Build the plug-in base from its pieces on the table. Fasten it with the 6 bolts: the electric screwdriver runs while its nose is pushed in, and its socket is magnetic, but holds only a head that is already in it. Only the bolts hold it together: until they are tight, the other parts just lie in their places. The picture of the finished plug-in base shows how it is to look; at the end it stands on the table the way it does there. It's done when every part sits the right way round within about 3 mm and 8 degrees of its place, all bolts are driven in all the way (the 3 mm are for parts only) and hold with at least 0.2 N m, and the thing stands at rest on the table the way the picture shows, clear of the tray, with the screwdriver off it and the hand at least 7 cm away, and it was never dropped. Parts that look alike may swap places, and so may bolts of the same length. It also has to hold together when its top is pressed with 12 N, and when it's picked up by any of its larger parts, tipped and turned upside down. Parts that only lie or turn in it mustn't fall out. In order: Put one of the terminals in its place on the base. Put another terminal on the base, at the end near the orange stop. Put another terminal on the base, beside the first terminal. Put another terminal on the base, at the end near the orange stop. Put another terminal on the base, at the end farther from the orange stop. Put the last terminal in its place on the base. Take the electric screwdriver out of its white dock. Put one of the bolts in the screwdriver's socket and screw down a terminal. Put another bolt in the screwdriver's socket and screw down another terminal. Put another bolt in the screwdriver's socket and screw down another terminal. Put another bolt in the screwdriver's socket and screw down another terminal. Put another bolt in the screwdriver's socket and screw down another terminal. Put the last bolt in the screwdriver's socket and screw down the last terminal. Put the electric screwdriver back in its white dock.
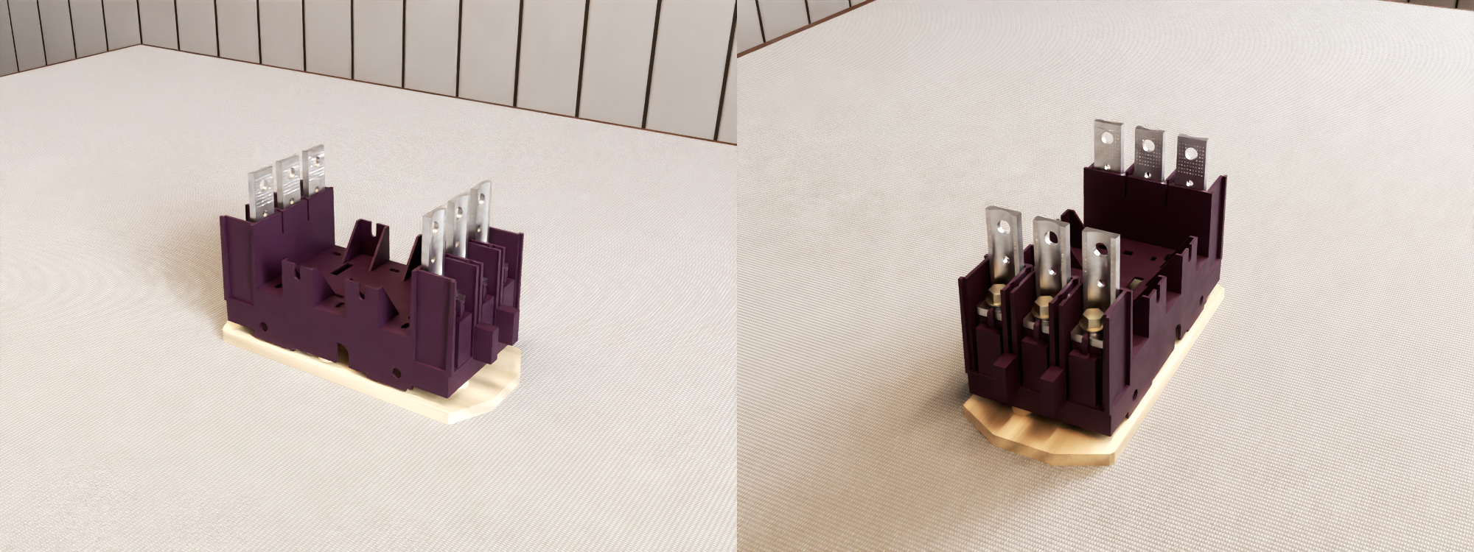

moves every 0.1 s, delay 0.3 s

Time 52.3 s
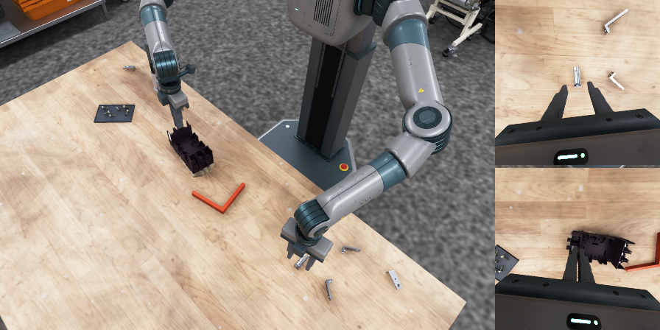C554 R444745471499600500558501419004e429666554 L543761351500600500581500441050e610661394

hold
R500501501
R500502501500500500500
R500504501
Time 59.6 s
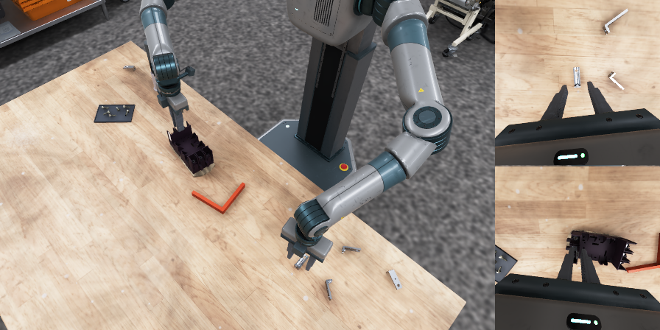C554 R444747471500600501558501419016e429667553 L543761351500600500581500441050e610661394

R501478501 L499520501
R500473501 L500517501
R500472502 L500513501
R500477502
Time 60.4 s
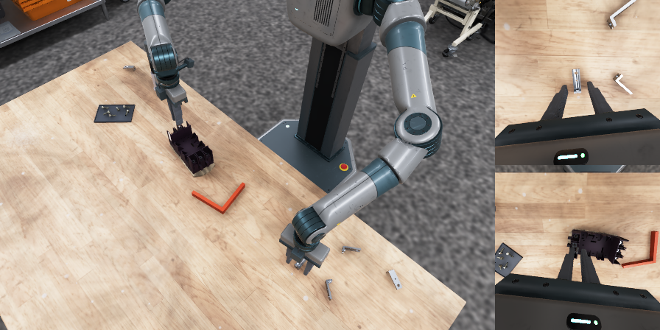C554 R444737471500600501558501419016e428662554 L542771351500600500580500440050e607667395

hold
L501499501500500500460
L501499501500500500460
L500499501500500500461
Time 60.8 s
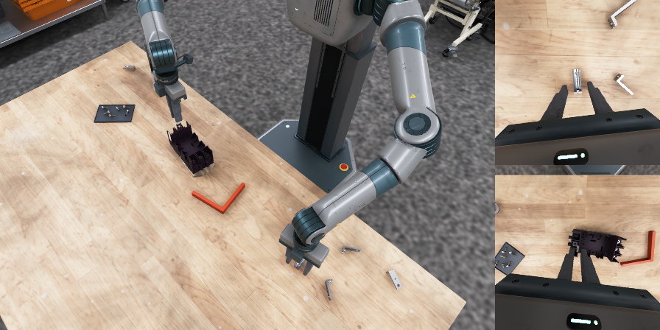C554 R444735471500600501558501419016e428660554 L542771352500600499580500440050e607667395

hold
hold
hold
hold
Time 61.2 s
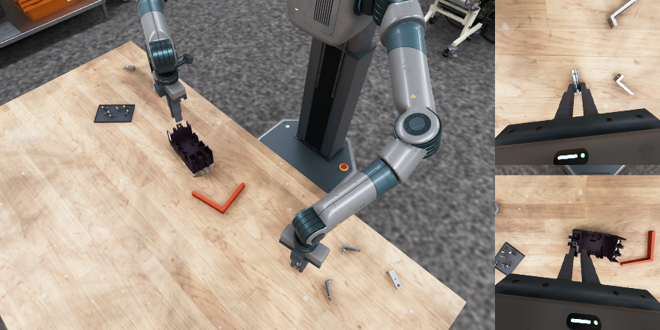C554 R444735471500600501558501419016e428660554 L542771351500600500580500440017e607667395

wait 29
L501496501
L501492501
L500484501
L499471503501499500500
L494461510504497501500e501482497
L486457524509491501500
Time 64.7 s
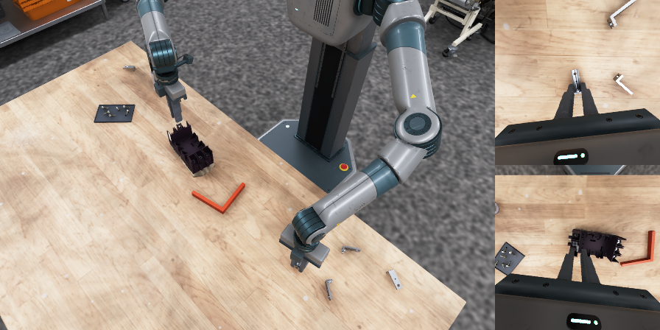C554 R444735471500600501558501419016e428660554 L542771351500600500580500440017e607667395

L478460538515486502500
L470466549519482502500
R501499501499500500520 L466471554521480503500e485498500
R504497499499500499500 L463474556522479503500
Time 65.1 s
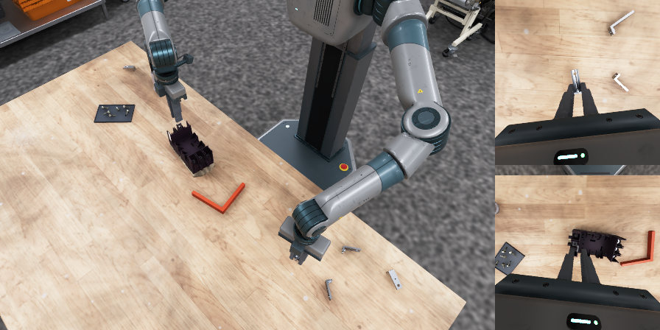C554 R444734471500600501558501419016e428660554 L540760355498600504583504444017e609662394

R509493495497501498500 L463475557523479503500
R517488490495502497500 L462476558523479503500
R525484485492504496500 L463477558524479502500e487508502
R535480480489505495500 L464477557524480501500
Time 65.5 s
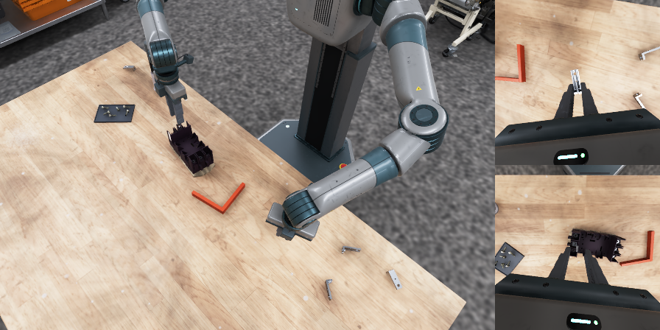C554 R444734470500600500558500419036e428660554 L530751371492597525592516465017e607660394

R542476475487506494500 L465476557525481499500
R547473470485506492500 L465475557525482498500
R549472468484507491500 L465474557526482496500
R550471467484507491500 L464473556526483495500e481511504
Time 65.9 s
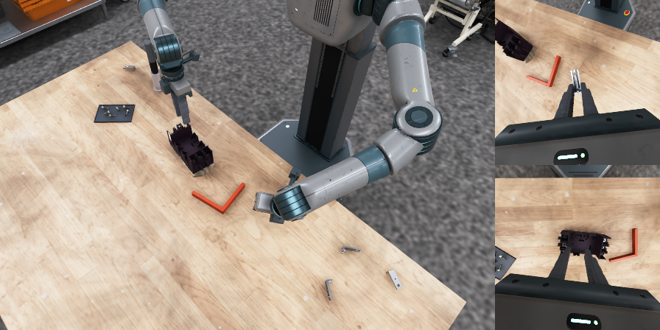C554 R452730465504600492555491417036e428660554 L518744388483587545597523492017e604662394

R551470467484507491500 L465473555527484495500
R550469468485506491500 L464473554526484495500
R547472469486506491500 L465475552526485495500
R542480471488505492500 L466477549524486495500
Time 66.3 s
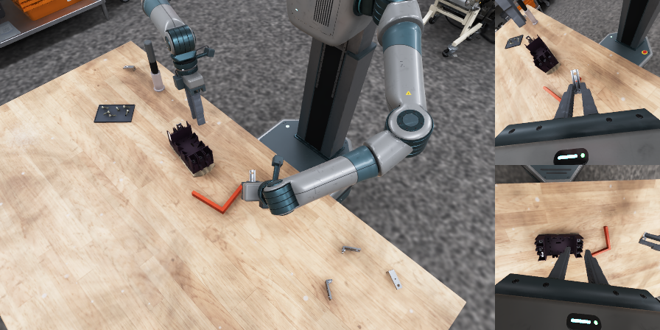C554 R467721455511596475547473416036e429661552 L507737406476573564597518517017e600665395

R534491474490504493500 L470484545520489496500e486515506
R524504479 L475492540514492497500
R516512484496501497500 L482501534
R509513489 L488505526
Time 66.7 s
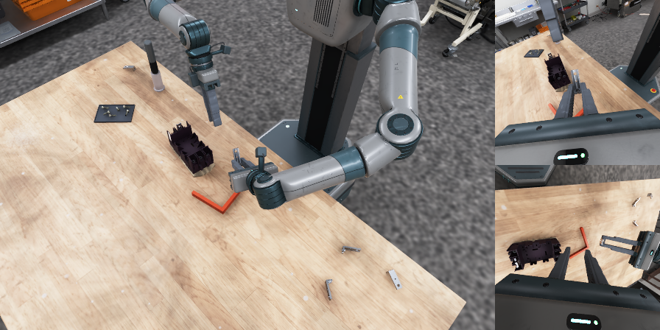C554 R481714445517590461538457418036e431663547 L496729421468556577593505535017e596670396

R505510494 L493505518501499500500
L497503510
hold
hold
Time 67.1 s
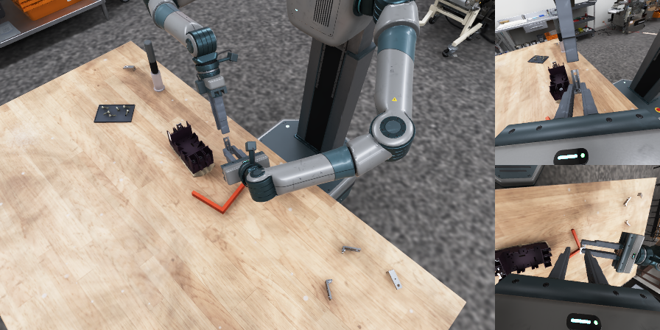C554 R486717439520588457536453420036e433667543 L490729431465549580592500540017e593673398

hold
hold
hold
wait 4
L500499501
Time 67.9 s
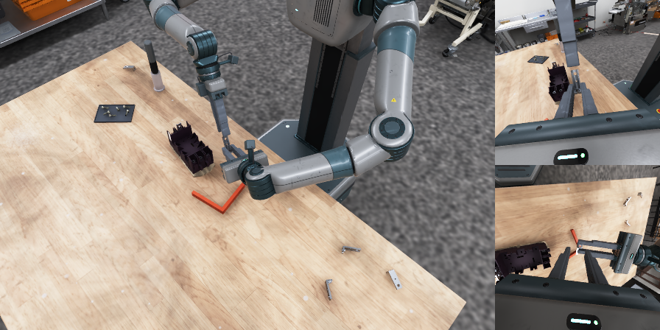C554 R487718439520588456536452420036e434668543 L489730433465549580591500541017e593674398

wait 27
R501501500
R501504499499500500500
R502508497498501500500
R503510496
R503512495
R503513495499500500500
R503512496
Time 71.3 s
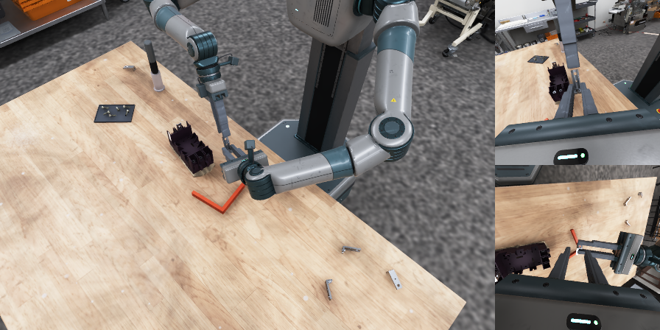C554 R487719438520588456536452420036e434669543 L489730433465549580591500541017e593674398

R503510497
R502506498
R501503499
hold
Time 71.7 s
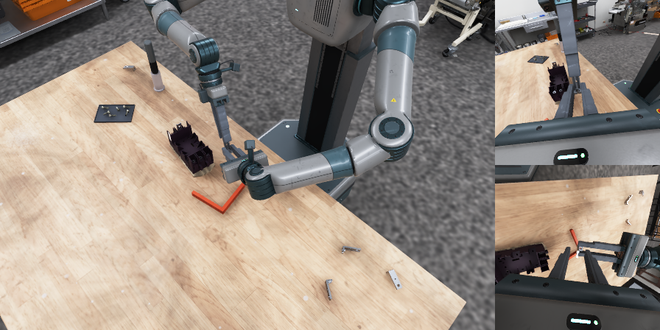C554 R488723436519587455535451420036e435672542 L489730433465549580591500541017e593674398

hold
R500499501500500500464
hold
hold
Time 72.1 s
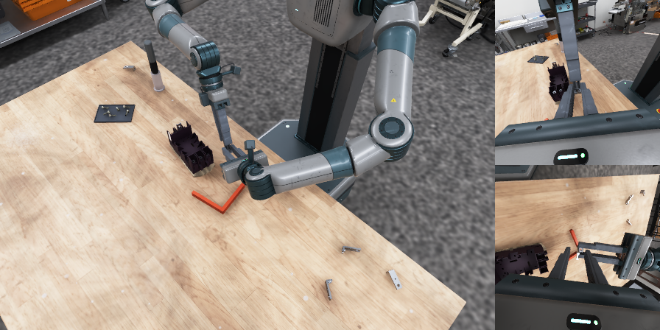C554 R488725436519587455535451420036e436673541 L489730433465549580591500540017e593674398

hold
hold
hold
hold
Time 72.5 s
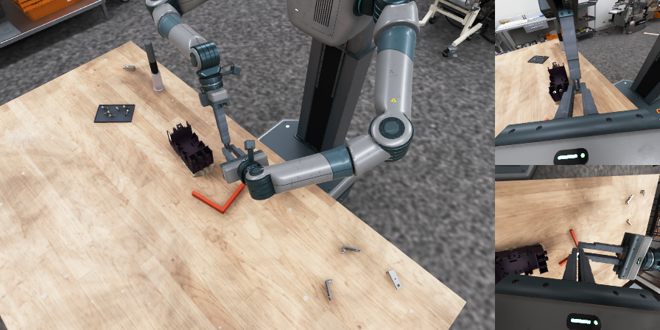C554 R488725435520587455535451420004e436673541 L489730433465549580591500541017e593674398

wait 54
L501499502500500500533
hold
hold
L500499501
hold
L502497497
L504494493
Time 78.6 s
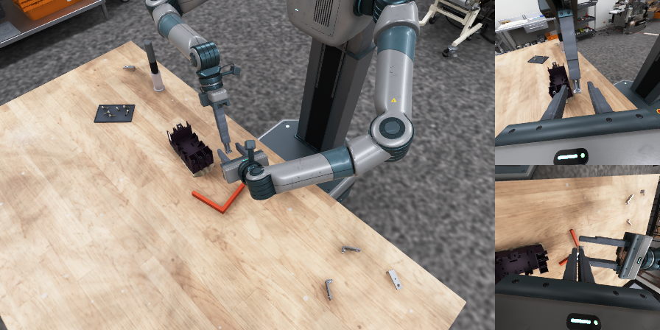C554 R488725435519587455535451420004e436673541 L489730433465549580591500541050e593674398

R498499503501499500500 L509489483498501501500
R494499504503498502500 L514485473497503503500
R485500507508497504500 L521487465491508509500
R476501510513495507500 L526493461486514515500e507490497
R465503514519492511500 L530501461480520521500
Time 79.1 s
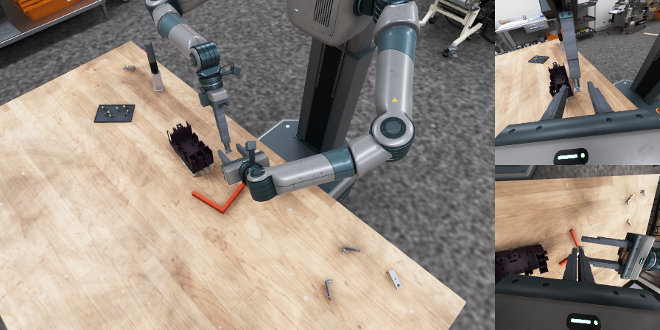C554 R488725436520587455535451420004e436673541 L490729431465549580591500540050e594673398

R456504518523490513500 L532508462477523524500
R451503519525489514500 L531512464475525526500
R451505520525489514500 L531514463475526526500
R460510517521491512500 L530513463475528525500e509496499
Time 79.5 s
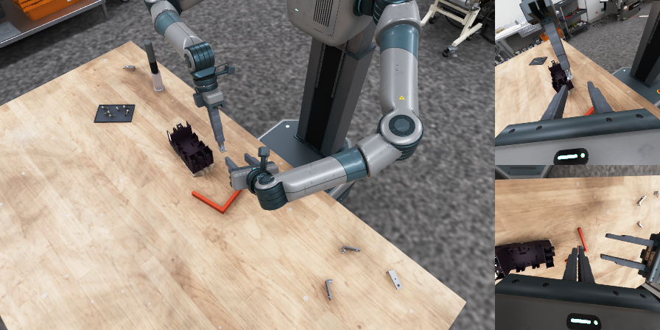C554 R482726438516593466542463417004e436668538 L497727419467554577594517529050e597670396

R470517514515493509500 L529513462476529524500
R482522509509496506500 L529511462476530523500
R491525506 L528511463476531522500
R497522503 L529511464477532521500
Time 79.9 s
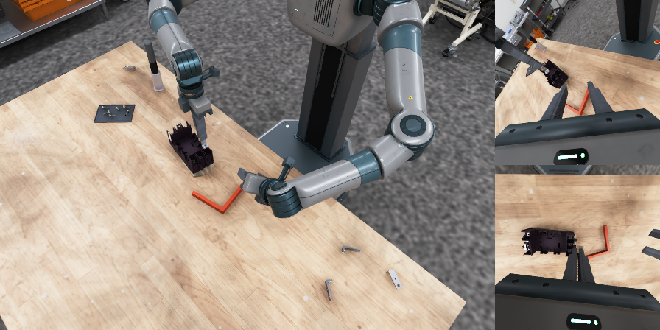C554 R467728443505600493555491417004e439659530 L507731407470565570589546495050e603669396

R500516502 L529510464477533520500
R500510502 L530511464478534519500e506495499
L530511464478535518500
L530511464479536517500
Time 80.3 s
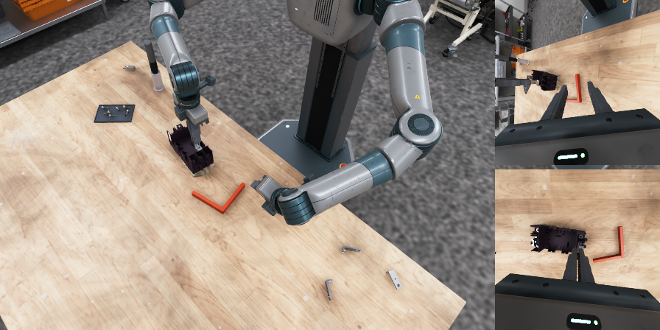C554 R462735445500600501558501419004e441661527 L516735395474575561567559455050e606668395

L530511464479537516500
R500499501 L530512464479538515500
L531512463480539513500
L532511463481539512500
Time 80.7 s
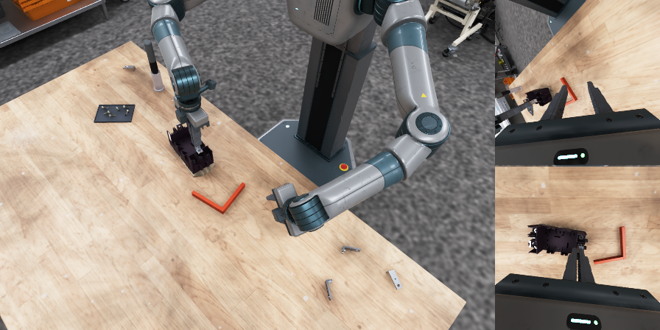C554 R462738445500600501558501419004e441662527 L525739383479583551531555423050e610667395

L532510463481540511500
L532510464482540509500e505496499
L531510463482541508500
L531510462483541507500
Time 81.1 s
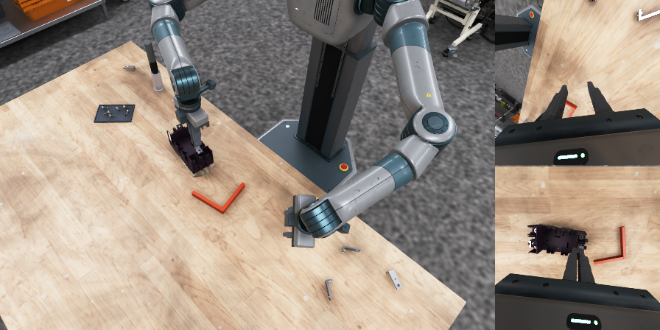C554 R462738445500600501558501419004e442662527 L535743371484590540488538408050e613666395

L530509462484542506500
L530510462484542504500
L530510462485542503500
L530509462485542501500
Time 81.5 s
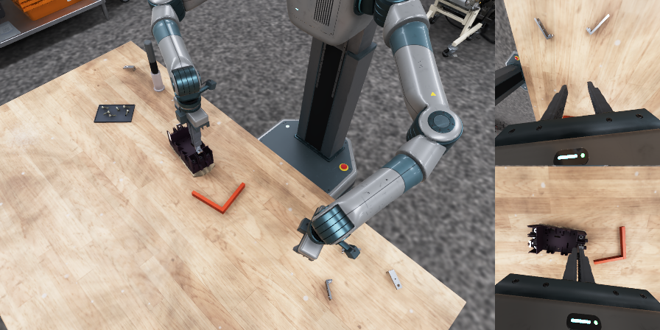C554 R462738445500600501558501419004e441662527 L544746359490596528446518418050e616665395

L529509463486542500500e501499500
L528509466487540499500
L525509469488536499500
L520514478491527499500
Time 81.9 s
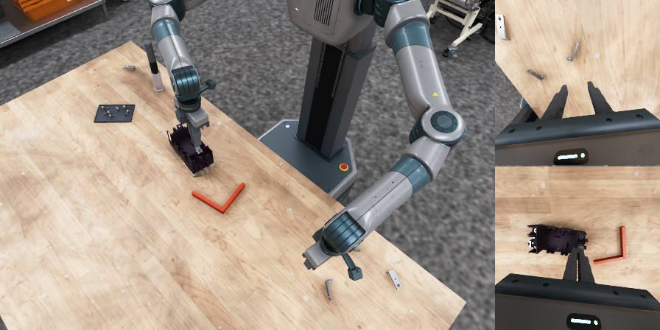C554 R462738445500600501558501419004e441662527 L554750347495599515415504448050e618666395

L513520487494517500500
L506522495497509500500
L501518499
L499511500
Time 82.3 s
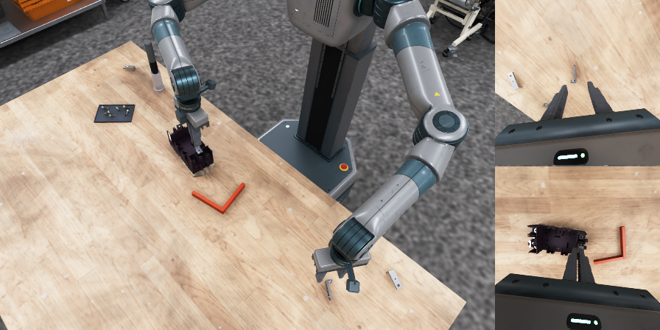C554 R462738445500600501558501419004e441663527 L562754336500600504401500485050e620665395

L500505501499500500500
hold
hold
hold
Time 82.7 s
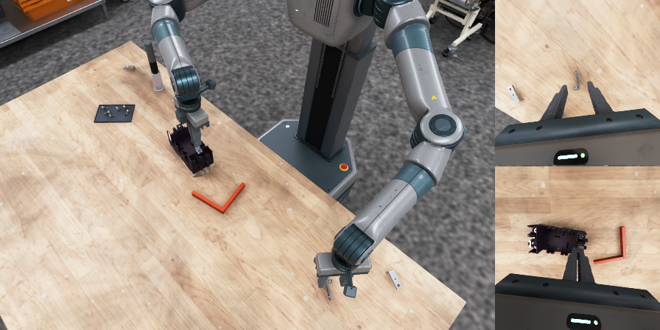C554 R462738445500600501558501419004e441663527 L563760335500600501400500493050e619669395

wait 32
R500500502
R500501502
R500504503
R500505503
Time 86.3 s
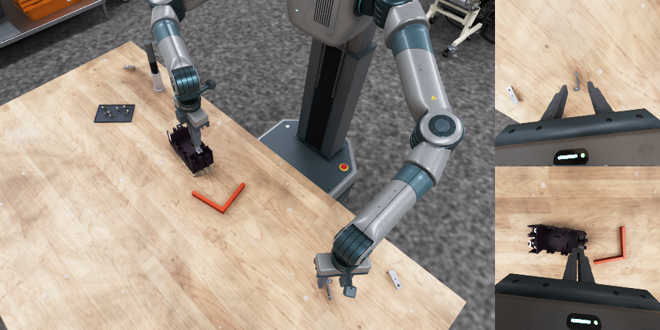C554 R462738445500600501558501419004e441663527 L563761335500600501400500493050e619669395

R500506503
R500506502
R500506502
R500506501
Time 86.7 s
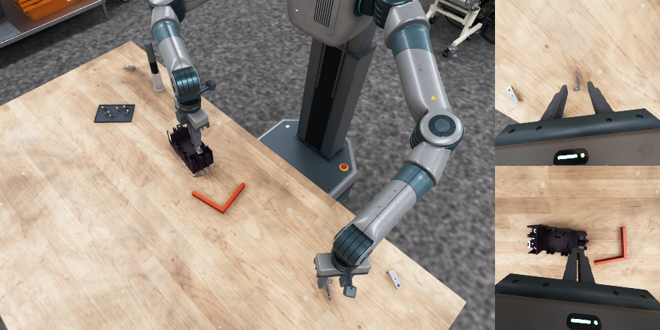C554 R462739445500600501558501419004e441663527 L563761335500600501400500493050e619669395

R500506501
R500507502
R500506502
R500506503
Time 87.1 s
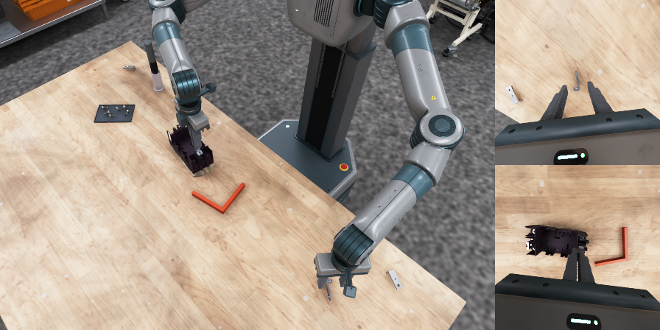C554 R462742446500600501558501419004e441665528 L563761335500600501400500493050e619669395

R499506502
R499505502
R499504502
hold
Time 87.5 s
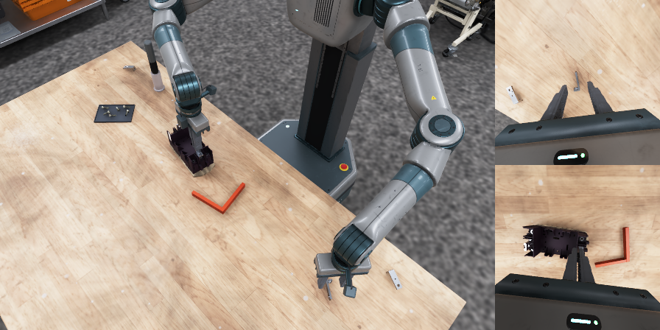C554 R462744446500600500558500419004e442666528 L563761335500600501400500493050e619669395

R500501503
hold
R501500503
R501500504
